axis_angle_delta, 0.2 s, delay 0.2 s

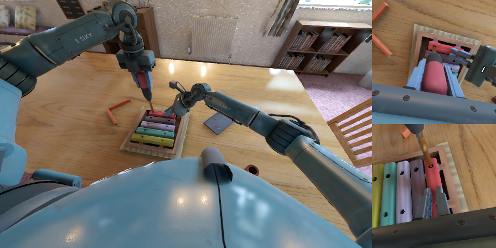R 483 174 54, 0 72 -70, 100 0 0, 10. L 484 247 201, 0 0 -100, 0 -100 0, 35. Base. Camera 102 13 497, 59 11 -80, 18 -98 0

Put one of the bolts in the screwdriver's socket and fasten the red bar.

right position: 0.0 0.0 -0.1; rotation: -0.93 0.35 0.09 0.1; gripper: 1.0
left position: 0.0 0.0 -0.1; gripper: 0.0
